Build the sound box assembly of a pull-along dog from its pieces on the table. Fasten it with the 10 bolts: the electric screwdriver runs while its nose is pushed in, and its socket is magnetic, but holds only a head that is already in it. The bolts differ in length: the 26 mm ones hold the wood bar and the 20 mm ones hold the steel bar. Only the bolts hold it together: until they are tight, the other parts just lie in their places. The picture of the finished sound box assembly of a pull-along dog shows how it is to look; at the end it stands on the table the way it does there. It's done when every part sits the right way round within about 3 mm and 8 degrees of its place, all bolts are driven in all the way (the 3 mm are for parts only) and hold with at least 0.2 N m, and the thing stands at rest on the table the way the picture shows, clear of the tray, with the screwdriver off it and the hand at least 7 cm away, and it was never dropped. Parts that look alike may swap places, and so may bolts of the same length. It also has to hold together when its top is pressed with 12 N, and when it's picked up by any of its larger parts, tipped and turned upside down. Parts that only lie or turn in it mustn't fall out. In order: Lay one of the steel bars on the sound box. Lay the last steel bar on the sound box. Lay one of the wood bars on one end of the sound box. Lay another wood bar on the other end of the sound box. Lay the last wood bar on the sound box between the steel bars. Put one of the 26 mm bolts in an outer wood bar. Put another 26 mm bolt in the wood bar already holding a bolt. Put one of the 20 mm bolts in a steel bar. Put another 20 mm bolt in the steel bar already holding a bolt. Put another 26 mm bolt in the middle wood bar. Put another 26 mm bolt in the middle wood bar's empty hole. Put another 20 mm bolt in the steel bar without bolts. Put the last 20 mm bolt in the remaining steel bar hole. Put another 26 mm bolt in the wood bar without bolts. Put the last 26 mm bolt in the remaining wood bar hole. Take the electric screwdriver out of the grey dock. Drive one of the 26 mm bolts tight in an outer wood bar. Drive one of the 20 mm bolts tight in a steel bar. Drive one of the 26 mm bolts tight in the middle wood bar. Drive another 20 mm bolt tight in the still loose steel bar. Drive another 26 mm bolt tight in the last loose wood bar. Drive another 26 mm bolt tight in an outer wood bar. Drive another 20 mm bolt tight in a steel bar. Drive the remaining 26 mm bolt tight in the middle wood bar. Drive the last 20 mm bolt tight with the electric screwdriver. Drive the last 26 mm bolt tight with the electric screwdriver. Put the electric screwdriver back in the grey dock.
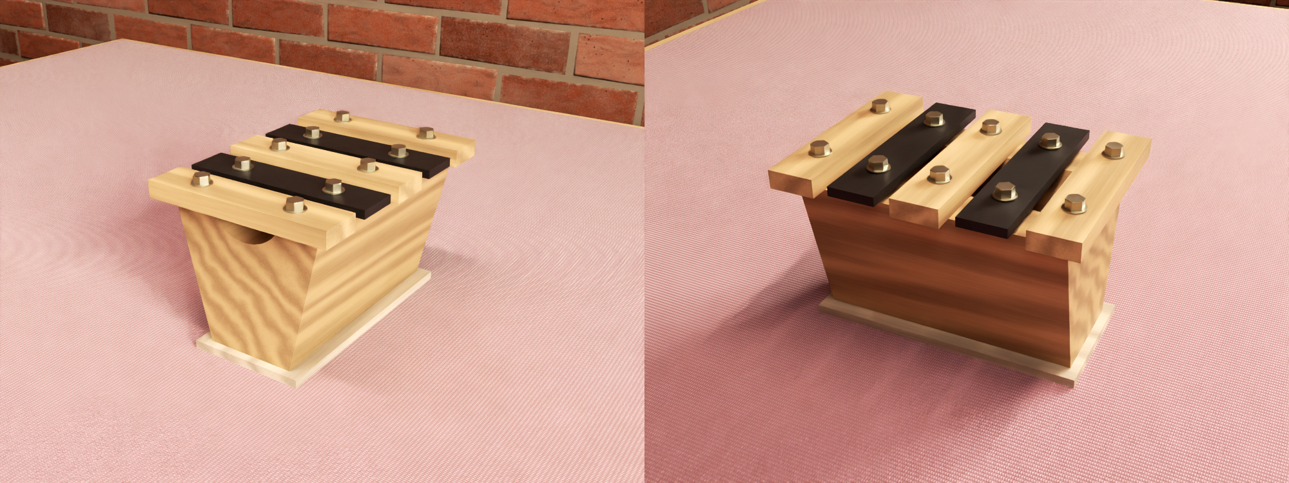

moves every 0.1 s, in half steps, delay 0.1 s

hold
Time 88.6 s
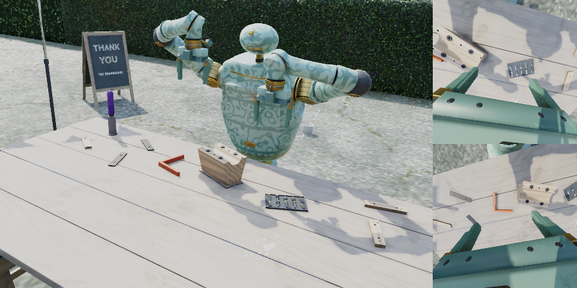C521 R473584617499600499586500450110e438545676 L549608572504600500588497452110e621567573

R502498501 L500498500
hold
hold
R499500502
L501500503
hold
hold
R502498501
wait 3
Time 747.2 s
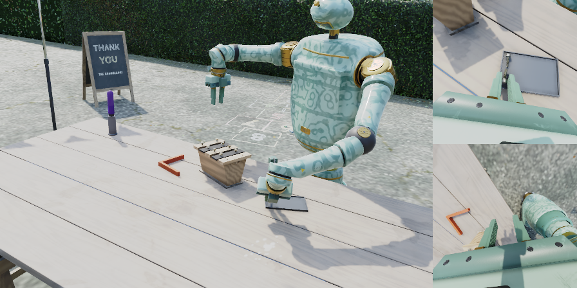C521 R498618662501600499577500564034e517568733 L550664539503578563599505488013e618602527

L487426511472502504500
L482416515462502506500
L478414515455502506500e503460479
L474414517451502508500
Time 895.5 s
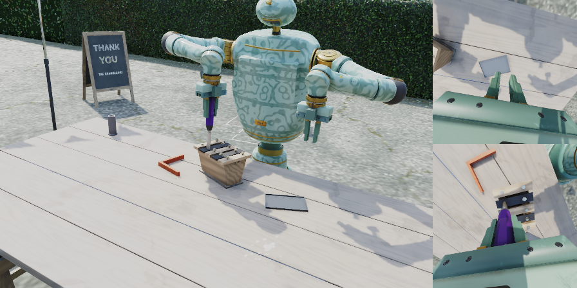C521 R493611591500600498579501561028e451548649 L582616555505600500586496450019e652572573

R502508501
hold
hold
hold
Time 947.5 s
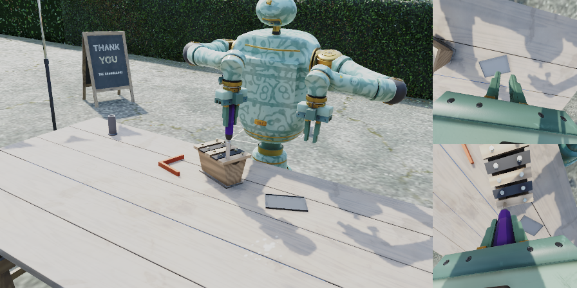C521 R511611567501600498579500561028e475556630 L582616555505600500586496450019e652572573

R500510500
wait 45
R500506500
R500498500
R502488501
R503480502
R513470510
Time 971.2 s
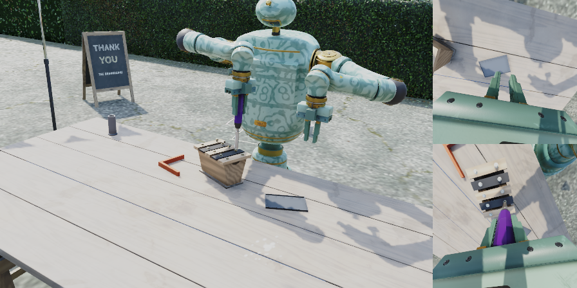C521 R519606586501600498579501561028e468544636 L582616555505600500586496450019e652572572

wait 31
R501498503
R502500504
R501502505
R500504504
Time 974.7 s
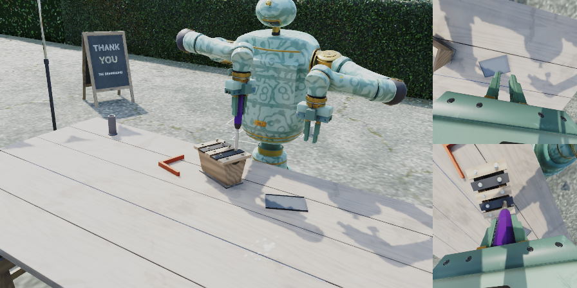C521 R520607586501600498579501561028e467545636 L582616555505600500586496450019e652572572

hold
R501502503
R501502503
hold
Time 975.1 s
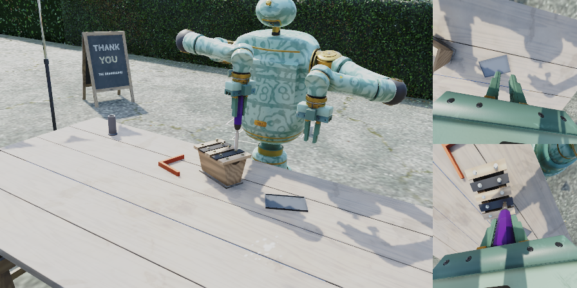C521 R520607586500600498579501561028e467545636 L582616555505600500586496450019e652572572

R499500502501502498500
R499500502
R501498503500500500500
hold
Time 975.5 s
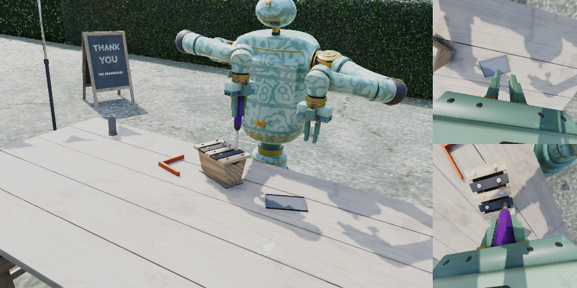C521 R519608587501600498580500560028e467546636 L582616555505600500586496450019e652572572

hold
hold
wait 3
R502502501
R500506500
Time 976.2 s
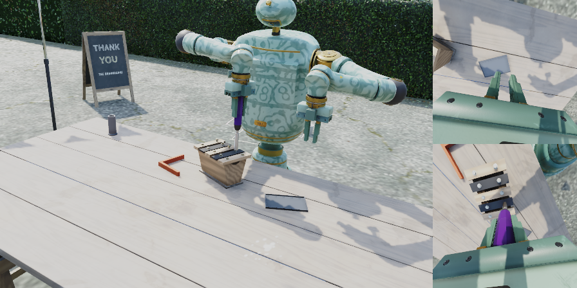C521 R520608587501600498580500560028e467546636 L582616555505600500586496450019e652572572

R499510502
R501510503
hold
hold
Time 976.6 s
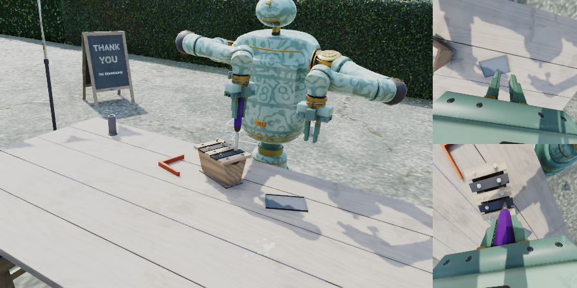C521 R520609587500600498580501560028e467546636 L582616555505600500586496450019e652572572

R500508500
hold
hold
hold
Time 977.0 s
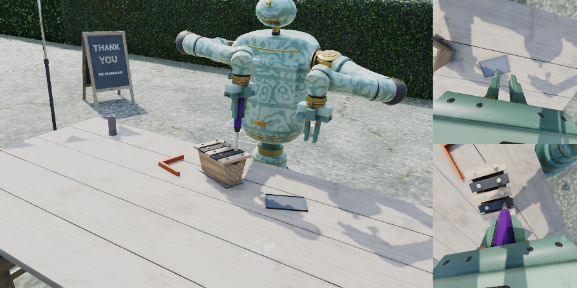C521 R519610587500600499580501561028e467547635 L582616555505600500586496450019e652572572

R502508501
hold
hold
hold
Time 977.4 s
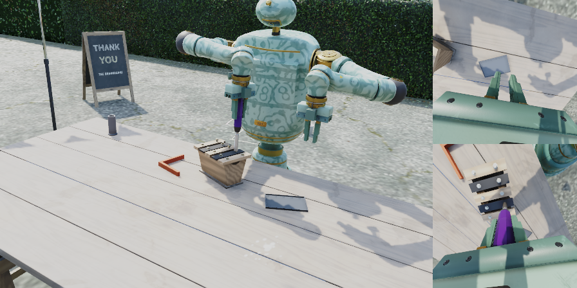C521 R520610587500600499580501561028e467547635 L582616555505600500586496450019e652572572

R499508502
hold
hold
R502508501
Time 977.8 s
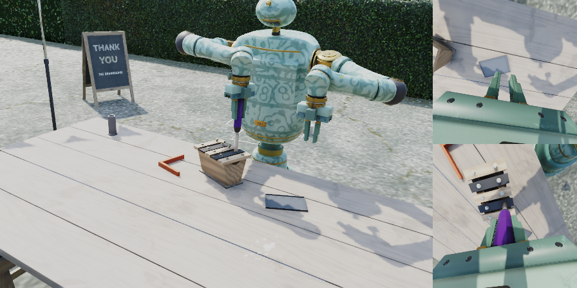C521 R519610587501600498580501561028e467547635 L582616555505600500586496450019e652572572

hold
hold
hold
R499508502
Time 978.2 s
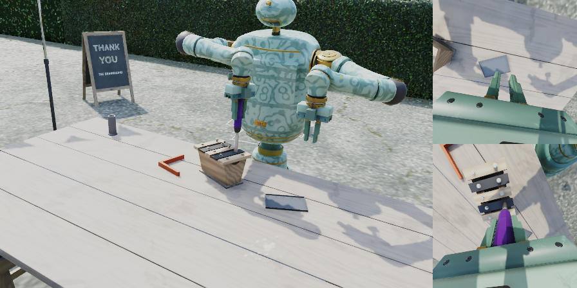C521 R520610587500600498580501561028e467547635 L582616555505600500586496450019e652572572

hold
R502508501
R502508501
hold
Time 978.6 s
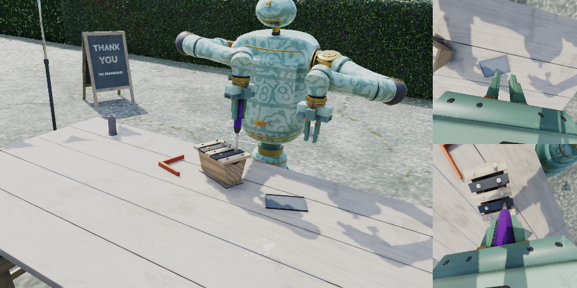C521 R520611587500600498580501561028e467547635 L582616555505600500586496450019e652572572

hold
R499508502
hold
R502508501
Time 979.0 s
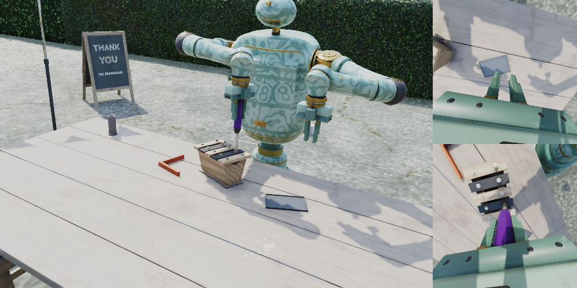C521 R519611587501600498580500561029e467547635 L582616555505600500586496450019e652572572

R502510501
hold
hold
hold
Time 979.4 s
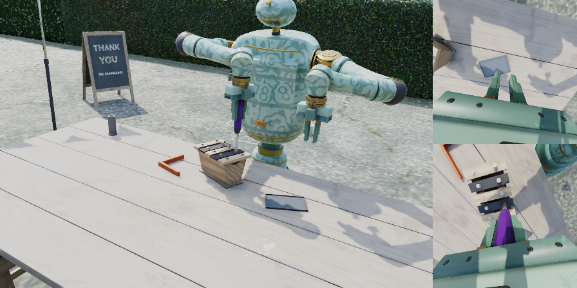C521 R519611587500600498580501561029e467547635 L582616555505600500586496450019e652572572

hold
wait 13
Re505476503
hold
hold
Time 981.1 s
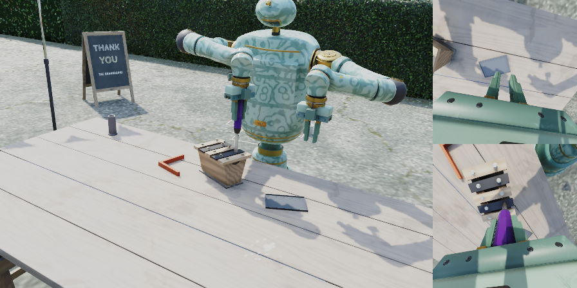C521 R519611587500600498580501560028e468544636 L582616555505600500586496450019e652572572

hold
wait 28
R502506501
R501502503
R501498503
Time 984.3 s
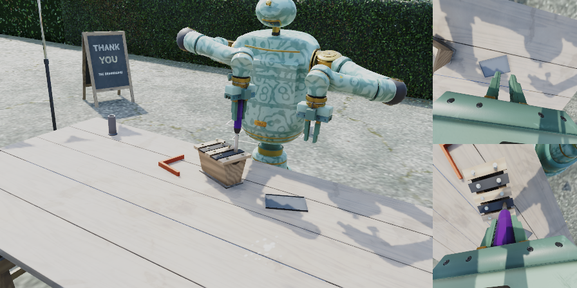C521 R520611587500600498580501560028e468543636 L582616555505600500586496450019e652572572

R501488503
R500480504
R495470509
R490468517
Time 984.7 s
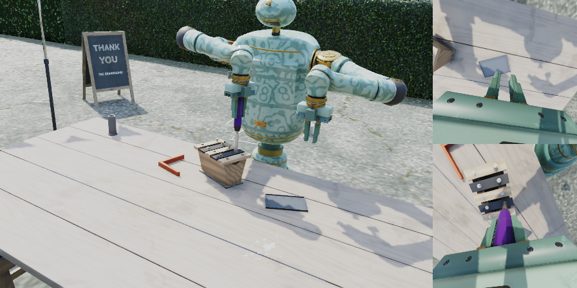C521 R519608587501600499580500560028e468542636 L582616555505600500586496450019e652572572

R484474523
R479484527
R478494529
R480500526
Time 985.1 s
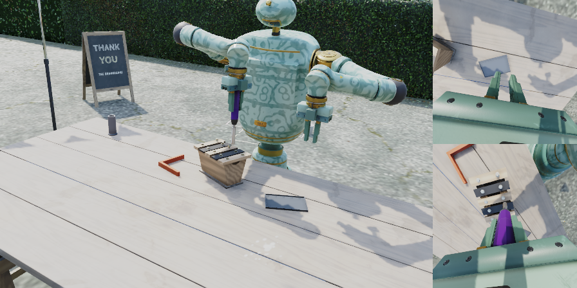C521 R515604592501600498580500561028e463538641 L582616555505600500586496450019e652572572

R488504516
R493504508
hold
hold
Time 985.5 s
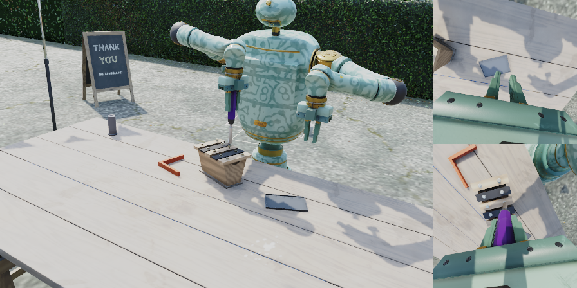C521 R513605594501600499580500560028e460539643 L582616555505600500586496450019e652572572

hold
hold
R502498501
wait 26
R500498500
R500500500
R498504499
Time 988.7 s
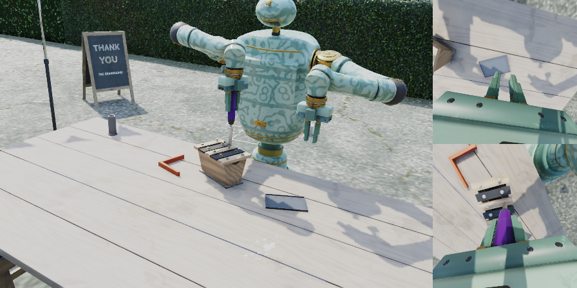C521 R513605594501600499580500560028e461539643 L582616555505600500586496450019e652572572

R498506499
R498506499
R498504499
R499502502
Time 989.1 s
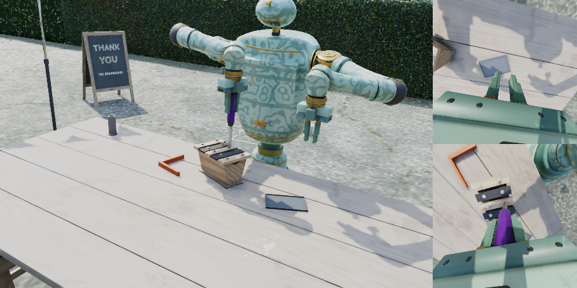C521 R513607594501600499580500560028e460540642 L582616555505600500586496450019e652572572

hold
hold
R499502502
hold
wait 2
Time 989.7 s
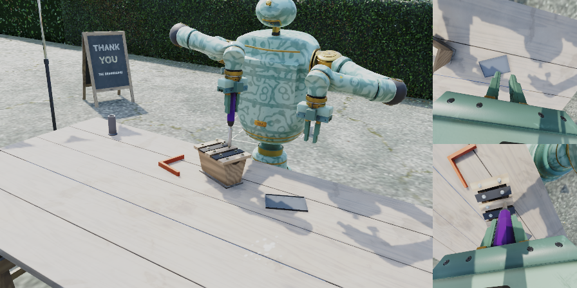C521 R513607594501600499580500560028e460540643 L582616555505600500586496450019e652572572

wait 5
R499504502
R499506502
hold
R499506502
hold
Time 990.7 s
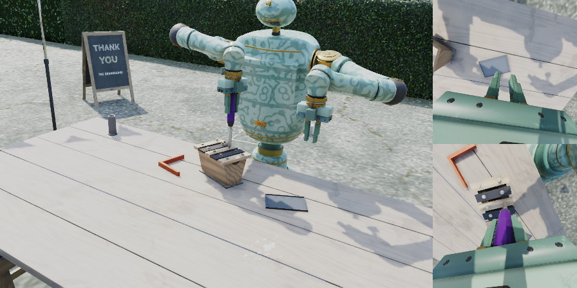C521 R513607594501600499580500560028e460541643 L582616555505600500586496450019e652572572

R500508500
hold
R502506501
hold
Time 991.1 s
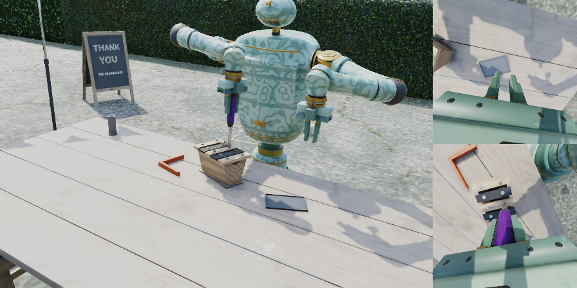C521 R513608594500600499580500561028e460540642 L582616555505600500586496450019e652572572

R498510499
R499508502
hold
hold
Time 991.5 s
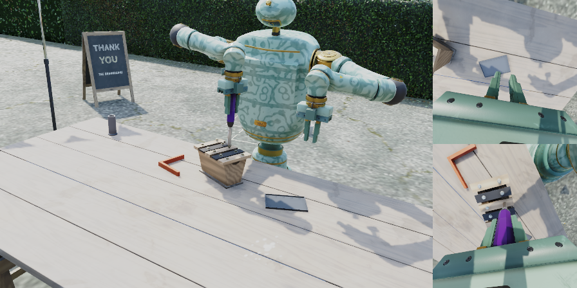C521 R513608594501600499580499561028e460541642 L582616555505600500586496450019e652572572

R496508500
hold
R501508503
hold
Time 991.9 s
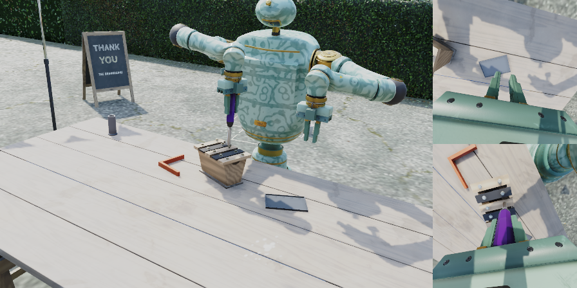C521 R513608595501600499580500561028e460541642 L582616555505600500586496450019e652572572

hold
hold
hold
hold
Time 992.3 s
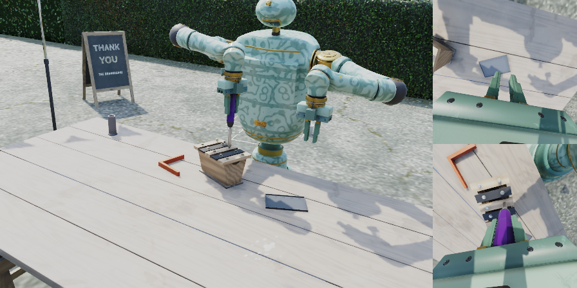C521 R513608594502600499580499561028e460541642 L582616555505600500586496450019e652572572

hold
R497510501
hold
R502508501
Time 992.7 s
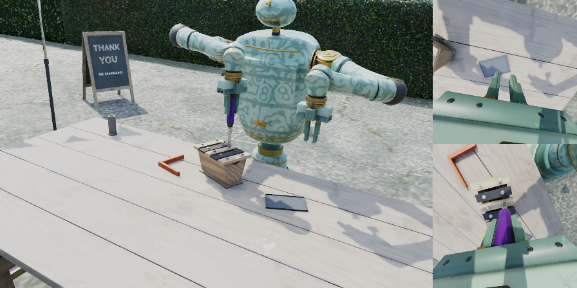C521 R513608595501600499580500561028e460541642 L582616555505600500586496450019e652572572

hold
hold
hold
hold
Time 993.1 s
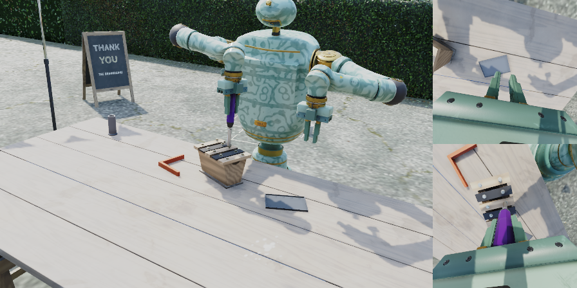C521 R513608594500600499580500561028e460541642 L582616555505600500586496450019e652572572

hold
hold
R495510504
hold
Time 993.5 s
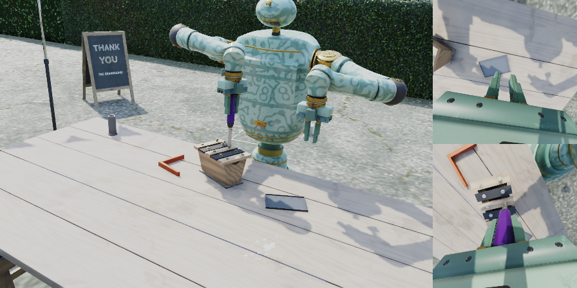C521 R512608594500600498580501560028e460541642 L582616555505600500586496450019e652572572

R503508502
hold
R497510498
R498508503
